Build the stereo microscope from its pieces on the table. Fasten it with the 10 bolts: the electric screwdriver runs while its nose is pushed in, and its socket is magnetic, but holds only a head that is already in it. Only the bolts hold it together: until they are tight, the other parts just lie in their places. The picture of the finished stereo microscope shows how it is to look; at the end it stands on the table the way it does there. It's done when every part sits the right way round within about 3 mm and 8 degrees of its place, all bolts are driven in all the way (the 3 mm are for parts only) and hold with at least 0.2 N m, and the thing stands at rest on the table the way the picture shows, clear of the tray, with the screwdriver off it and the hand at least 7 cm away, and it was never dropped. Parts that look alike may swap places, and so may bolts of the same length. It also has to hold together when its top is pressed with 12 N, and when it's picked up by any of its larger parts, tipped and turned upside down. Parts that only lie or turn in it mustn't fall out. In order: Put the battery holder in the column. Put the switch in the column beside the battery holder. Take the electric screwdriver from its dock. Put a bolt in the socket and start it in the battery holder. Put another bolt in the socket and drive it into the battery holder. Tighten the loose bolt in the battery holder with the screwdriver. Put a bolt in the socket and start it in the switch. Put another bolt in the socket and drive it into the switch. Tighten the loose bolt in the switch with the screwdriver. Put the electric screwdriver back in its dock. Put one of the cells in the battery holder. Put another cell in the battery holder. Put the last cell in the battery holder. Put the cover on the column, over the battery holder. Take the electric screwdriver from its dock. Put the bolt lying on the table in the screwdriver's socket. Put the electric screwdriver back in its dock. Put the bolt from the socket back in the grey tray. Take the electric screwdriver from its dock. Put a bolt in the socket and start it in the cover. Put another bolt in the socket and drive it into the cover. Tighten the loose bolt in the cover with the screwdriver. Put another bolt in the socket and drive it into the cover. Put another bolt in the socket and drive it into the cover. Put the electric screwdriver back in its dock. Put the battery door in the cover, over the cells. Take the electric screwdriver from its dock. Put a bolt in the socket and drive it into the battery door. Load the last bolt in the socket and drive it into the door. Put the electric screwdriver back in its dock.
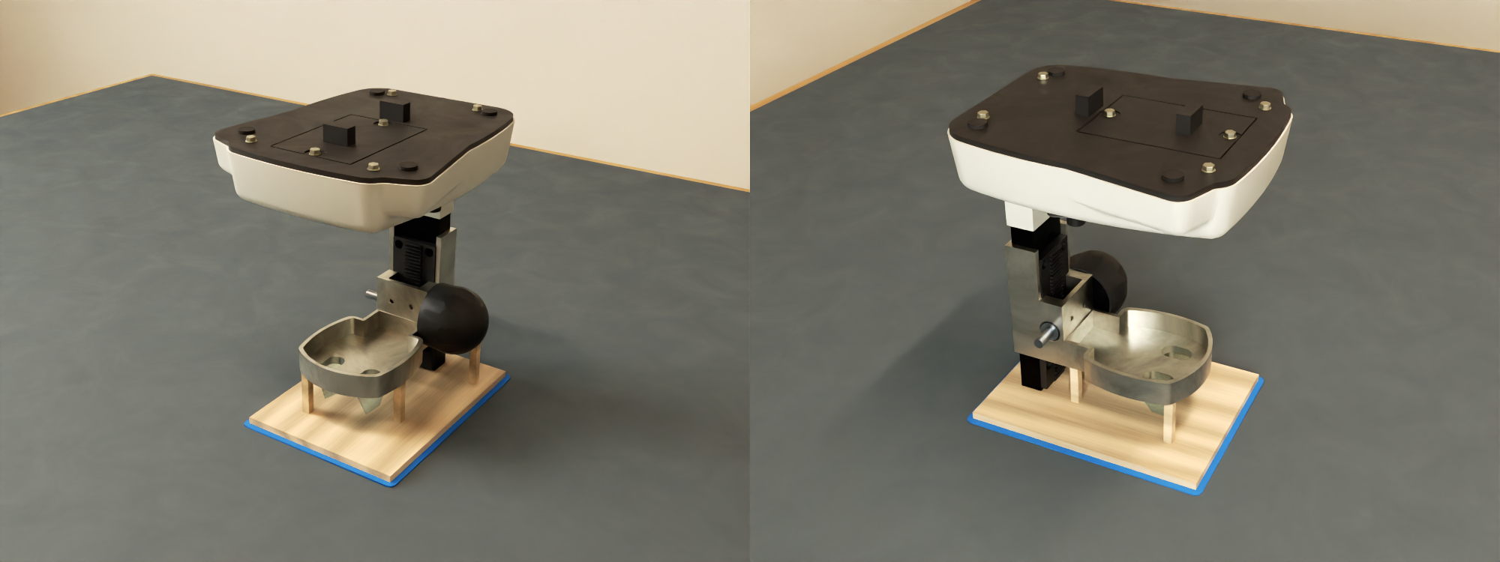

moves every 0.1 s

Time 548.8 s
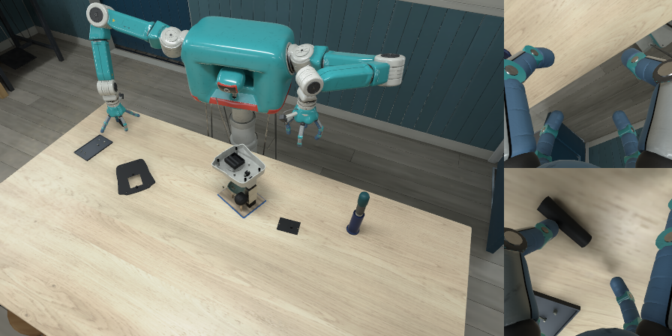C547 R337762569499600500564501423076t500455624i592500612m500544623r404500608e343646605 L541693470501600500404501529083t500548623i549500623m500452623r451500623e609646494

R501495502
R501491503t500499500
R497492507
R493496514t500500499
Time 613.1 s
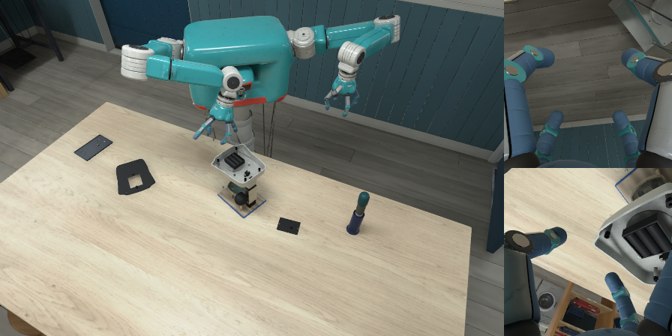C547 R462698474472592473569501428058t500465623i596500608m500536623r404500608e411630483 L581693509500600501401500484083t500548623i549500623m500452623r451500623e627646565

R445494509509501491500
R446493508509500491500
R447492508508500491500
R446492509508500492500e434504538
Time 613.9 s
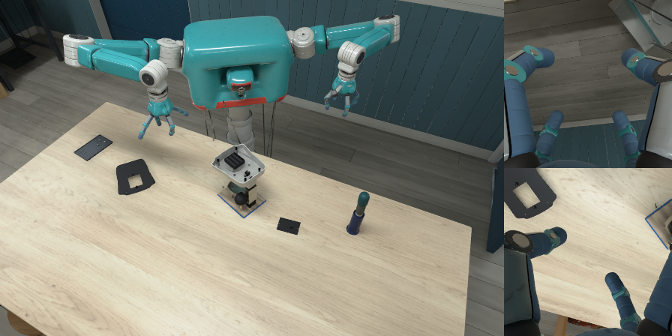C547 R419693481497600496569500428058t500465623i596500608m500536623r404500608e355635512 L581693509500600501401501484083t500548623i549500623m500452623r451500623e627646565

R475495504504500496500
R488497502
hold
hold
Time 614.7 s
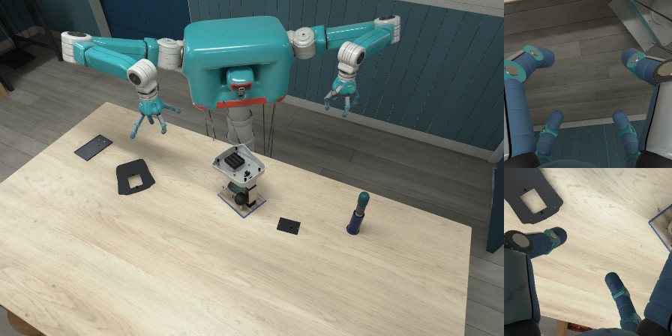C547 R412692483500600500568500427058t500465623i596500608m500536623r404500608e350636520 L580693508500600501401501485083t500548623i549500623m500452623r451500623e627646564

R488498510500504500500 L491498489500504500500 B500500468
R482499515500505500500 L486498484500506500500 B500499453
R480499517500506500500 L482499482500506500500 B500498442
R482499516500506500500 L482499483500505500500 B500497433
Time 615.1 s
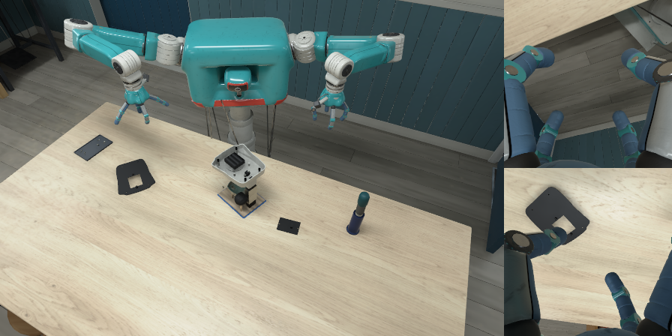C547 R396692497500600500554500416058t500465623i596500608m500536623r404500608e342637545 L567693492500600501400500503083t500548623i549500623m500452623r451500623e623649537

R485498515500504500500 L483498487500505500500 B500495428
R489498512500503500500 L486498492 B500493428
R493499506 L491499497 B499491431
R496499501 L496499501 B499489436
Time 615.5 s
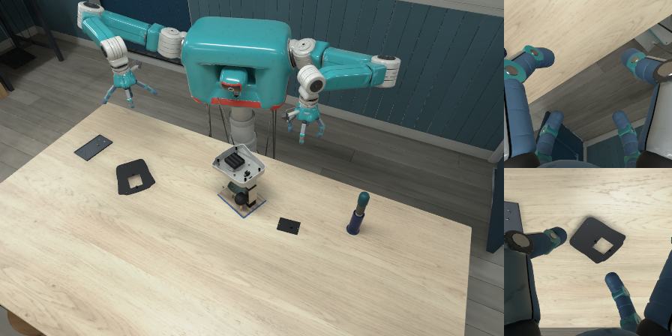C547 R378692525500600500528500404058t500465623i596500608m500536623r404500608e341638583 L540693471501600501405500531083t500548623i549500623m500452623r451500623e608651501

R499498496500498500500 L501499504499499500500 B499487445
R501498490500497500500 L507499507499497500500 B498485459
R503499483500495500500 L514499510500495500500 B497483475
R507498480500494500500 L519498513500494500500 B496482487
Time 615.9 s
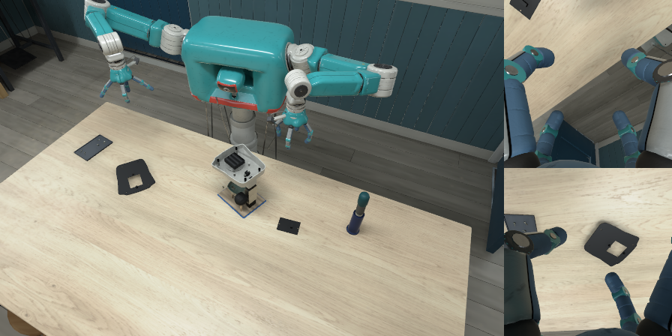C547 R374692531500600500522500402058t500465623i596500608m500536623r404500608e343637597 L532694467501600500407501537083t500548623i549500623m500452623r451500623e601650486

R507498480500494500500 L519498513500495500500
R506498484500496500500 L515498510500496500500
R503499490500497500500 L510498506500497500500
R501499495e501496495 L505498503
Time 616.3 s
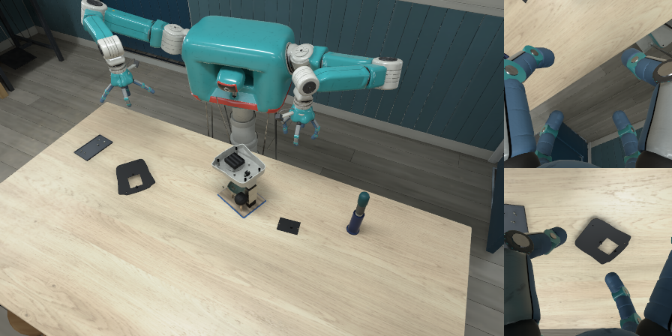C547 R376692524500600500528500404058t500465623i596500608m500536623r404500608e343637588 L538693471501600500405501531083t500548623i549500623m500452623r451500623e607648493

R501498499 L502498502
hold
L501499501
L501499501500499500500
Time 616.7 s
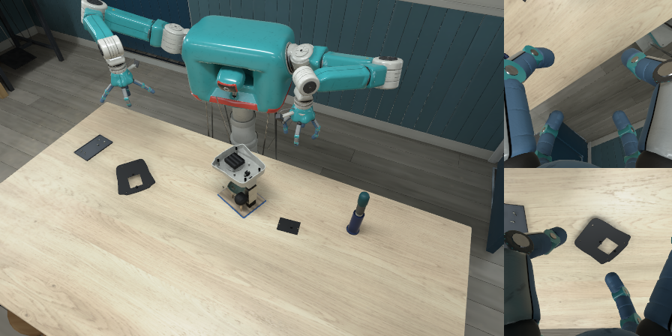C547 R376692524500600500528500404058t500465623i596500608m500536623r404500608e343636589 L538693471501600500405501532083t500548623i549500623m500452623r451500623e607648493

R501498500
L501498502
R500499501 L500499500 B500500500
hold
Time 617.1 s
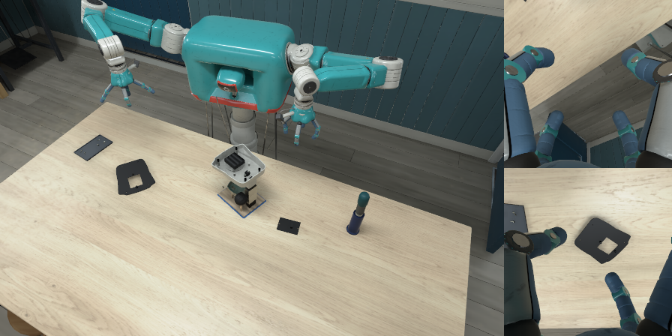C547 R377692524500600500528500404058t500465623i596500608m500536623r404500608e343636588 L538694471501600500405501531083t500548623i549500623m500452623r451500623e607648493

hold
hold
hold
hold
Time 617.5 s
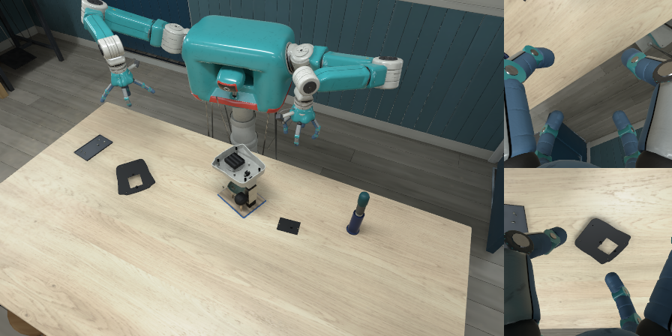C547 R377692525500600500528500404058t500465623i596500608m500536623r404500608e343636588 L538694471501600500405501531083t500548623i549500623m500452623r451500623e607648493

hold
hold
hold
hold
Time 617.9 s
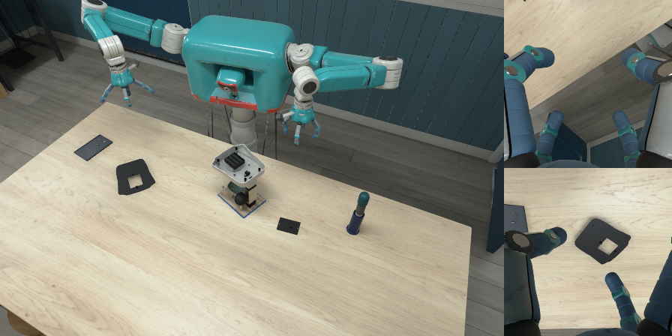C547 R377692525500600500528500404058t500465623i596500608m500536623r404500608e343636589 L538694471501600500405501531083t500548623i549500623m500452623r451500623e607648493

hold
L500498501
hold
hold
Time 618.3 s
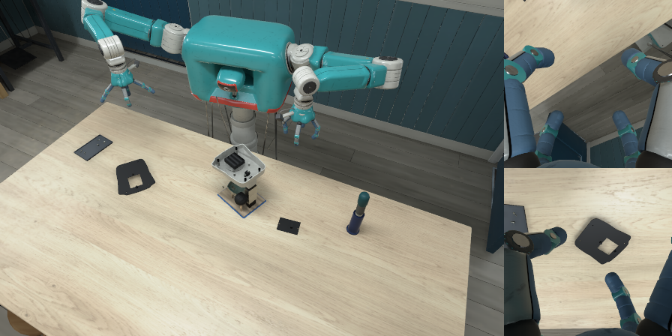C547 R377692525500600500528500404058t500465623i596500608m500536623r404500608e343636589 L538694471501600500405501531083t500548623i549500623m500452623r451500623e607648493

hold
hold
hold
hold
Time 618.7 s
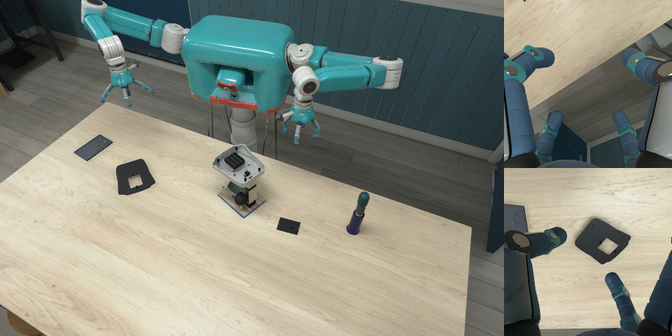C547 R377692525500600500528500404058t500465623i596500608m500536623r404500608e343636589 L538694471501600500405501531083t500548623i549500623m500452623r451500623e607648493

hold
hold
hold
hold
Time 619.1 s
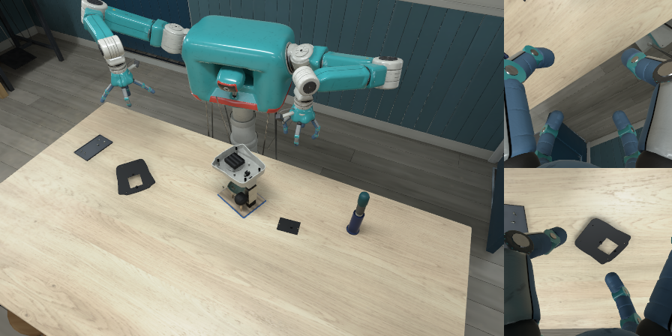C547 R377692525500600500528500404058t500465623i596500608m500536623r404500608e343636589 L538694471501600500405501531083t500548623i549500623m500452623r451500623e607648493

hold
hold
hold
hold
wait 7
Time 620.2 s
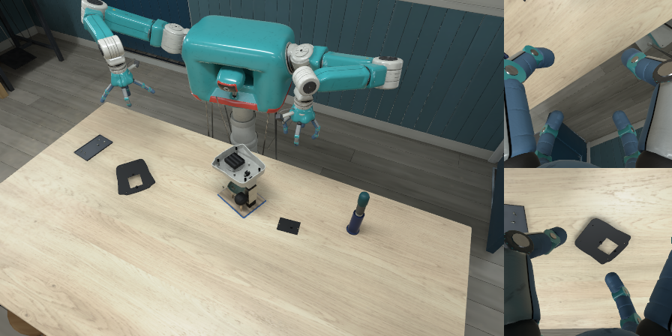C547 R377692525500600500528500404058t500465623i596500608m500536623r404500608e343636589 L538694471501600500405501531083t500548623i549500623m500452623r451500623e607648493

hold
hold
Rt500499500m500501500
Rt500491502i495500504m500508502r505500504
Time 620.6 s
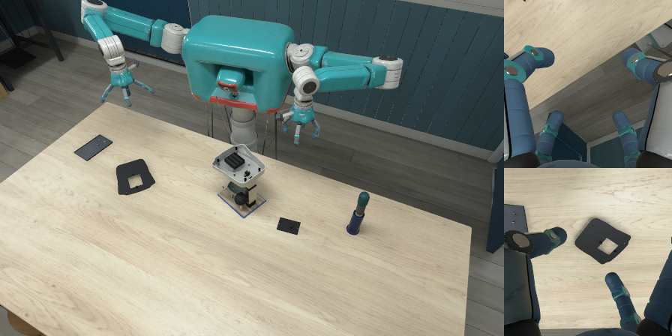C547 R377692525500600500528500404058t500465623i596500608m500536623r404500608e343636589 L538694471501600500405501531083t500548623i549500623m500452623r451500623e607648493

Rt500481503i487500510m500521503r513500510
Rt500471501i480500513m500531501r520500513
Rt500474499i481500512m500529498r519500512
Rt500483498m500519497
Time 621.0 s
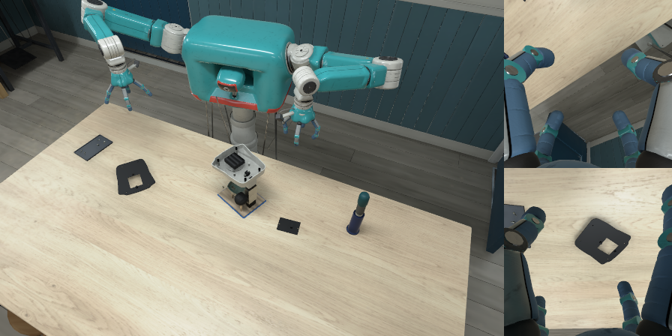C547 R377692525500600500528500404113t500437625i580500620m500563626r420500620e343636589 L538694471501600500405501531083t500548623i549500623m500452623r451500623e607648493

Rt500490497i493500503r507500503
Rt500495499
Rt500497499
hold
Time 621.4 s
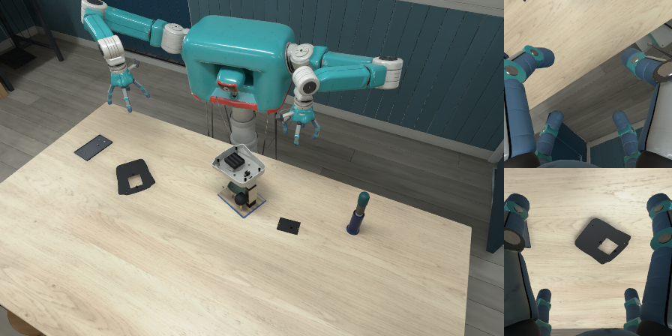C547 R377692525500600500528500404126t500427623i572500623m500572624r428500623e343636589 L538694471501600500405501531083t500548623i549500623m500452623r451500623e607648493

hold
Rt500503500i497500500m500498499r503500500
R505503499499501499500t500505500i495500500m500496499r505500500
R512510496498502498500t500505500i495500500r505500500
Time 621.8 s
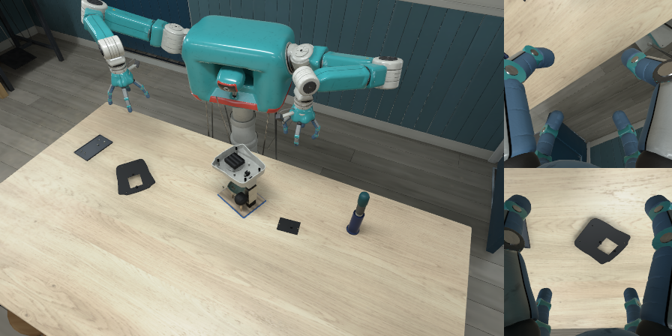C547 R377693524501600499527499404126t500430623i570500623m500570623r430500623e343636588 L538694471501600500405501531083t500548623i549500623m500452623r451500623e607648493

R522519492496503496500t500504500i495500500m500496500r505500500
R532527488494504494500t500504500i495500500m500495500r505500500
R537531487492505493500i495500500m500495500r505500500
R537533488492506492500t500503500i495500500m500495500r505500500
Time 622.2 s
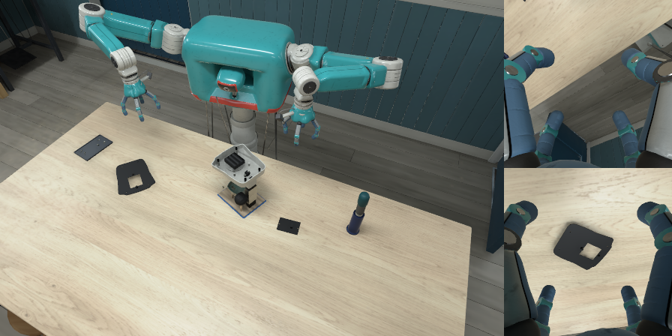C547 R390704519508599491521490403115t500436623i563500623m500564623r437500623e342639581 L538694471501600500405501531083t500548623i549500623m500452623r451500623e607648493

R537534487492506491500t500503500i496500500m500495500r505500500
R537534484492506491500i496500500m500495500r505500500e501515467
R538535484493506492500t500503500i495500500m500495500r505500500
R539536487493506492500t500503500m500495500r505500500
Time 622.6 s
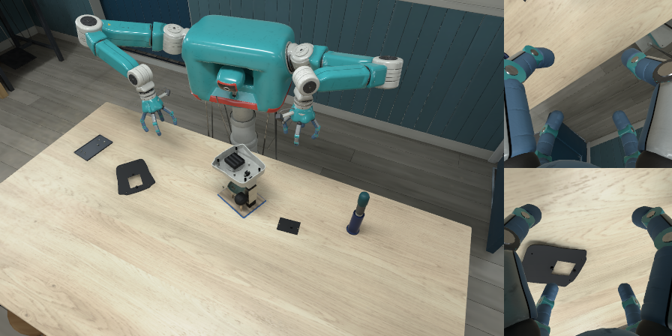C547 R406720512519596479510477403106t500439623i558500623m500558623r442500623e342646566 L538694471501600500405501531083t500548623i549500623m500452623r451500623e607647493

R539536487493505491500t500504500i495500500m500495500r505500500
R538534485493505491500t500504500i495500500m500495500r505500500
R539533485493506491500t500504500i495500500m500495500r505500500
R542534485493506490500t500504500i495500500m500495500r505500500
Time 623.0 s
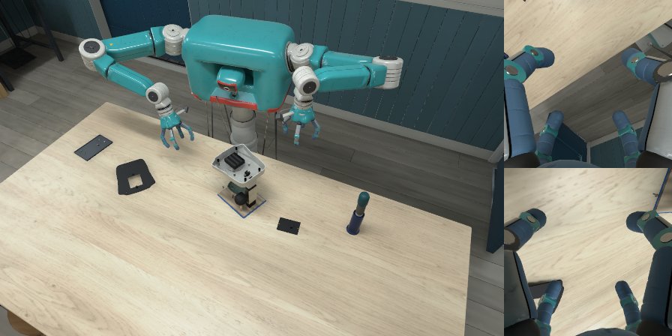C547 R424736506529590468498467406096t500444623i553500623m500553623r448500623e346664551 L538694471501600500405501531083t500548623i549500623m500452623r451500623e607648493

R541532485493505491500t500504500i495500500m500495500r505500500
R538529484494504492500t500504500i495500500m500495500r505500500
R533522482496503495500t500504500i495500500m500495500r505500500e521537481
R527515479497502497500t500504500i495500500m500495500r505500500
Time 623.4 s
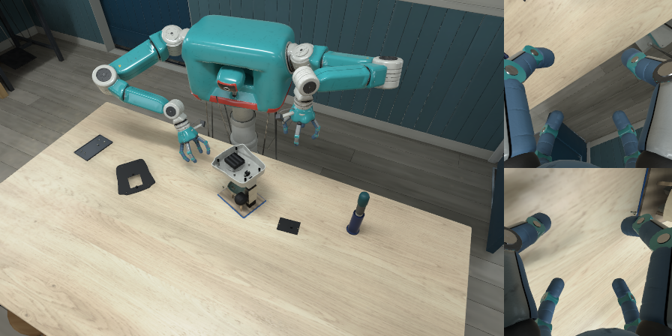C547 R441749499537584460489461409086t500448623i547500623m500547623r453500623e355684542 L538694471501600500405501531083t500548623i549500623m500452623r451500623e607648493

R525510476t500504500i495500500m500495500r505500500
R523507475t500504500i495500500m500495500r505500500
R523505474t500504500i495500500m500495500r505500500
R524504474t500504500i495500500m500495500r505500500
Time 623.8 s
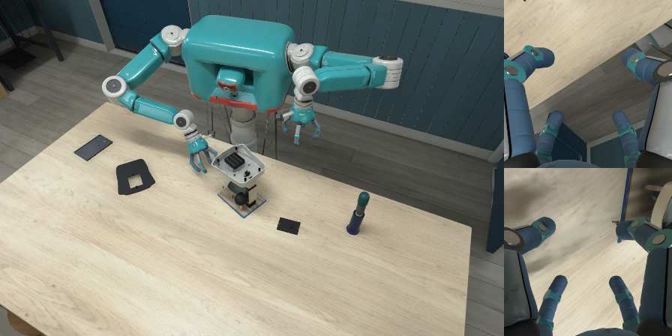C547 R451753488538583458487460409076t500453623i542500623m500542623r459500623e365690533 L538694471501600500405501531083t500548623i549500623m500452623r451500623e607648493

R523504475t500505500i495500500m500495500r505500500
R520505477t500505500i495500500m500495500r505500500
R516504482t500505500i495500500m500495500r505500500
R511502489t500505500i495500500m500495500r505500500
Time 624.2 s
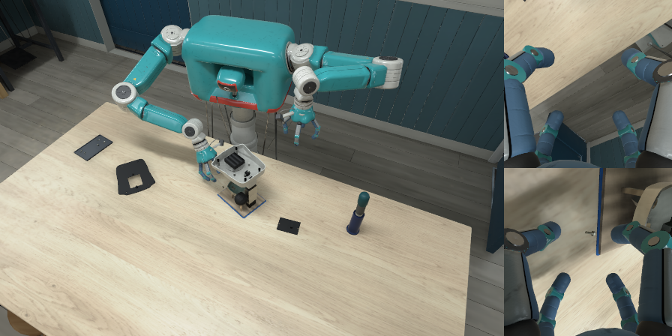C547 R460756478538583458488460409065t500459623i537500623m500537623r464500623e375692526 L538694471501600500405501531083t500548623i549500623m500452623r451500623e607648493

R506501495t500505500i495500500m500495500r505500500
Rt500505500i495500500m500495500r505500500
Rt500505500i495500500m500495500r505500500
R500498501t500506500i495500500m500495500r505500500
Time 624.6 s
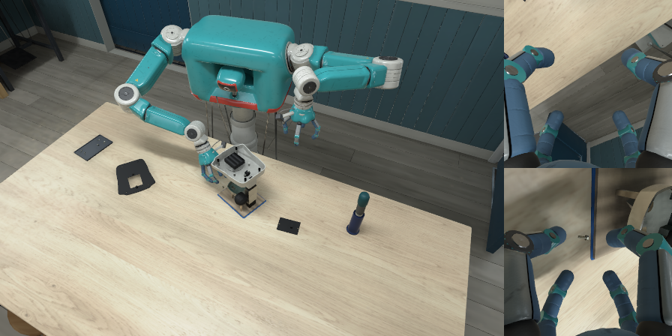C547 R462757476538583458488460409053t500465623i531500623m500531623r470500623e377692525 L538694471501600500405501531083t500548623i549500623m500452623r451500623e607648493

Rt500506500i495500500m500495500r505500500
Rt500506500i495500500m500495500r505500500
Rt500506500i495500500m500495500r505500500
Rt500506500i495500500m500495500r505500500
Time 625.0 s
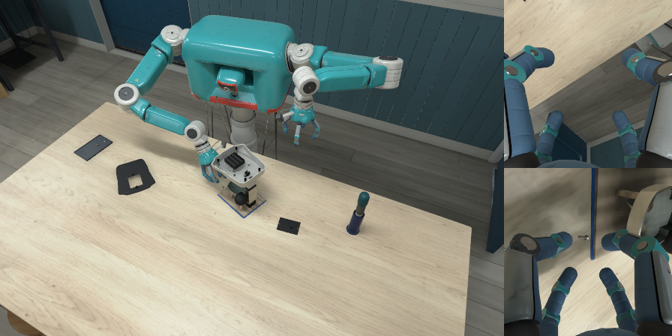C547 R462757476538583458487460409040t500472623i526500623m500526623r475500623e377692525 L538694471501600500405501531083t500548623i549500623m500452623r451500623e607648493

Rt500506500i495500500m500495500r505500500
Rt500506500i495500500m500495500r505500500
Rt500506500i495500500m500495500r505500500
Rt500506500i494500500m500495500r505500500
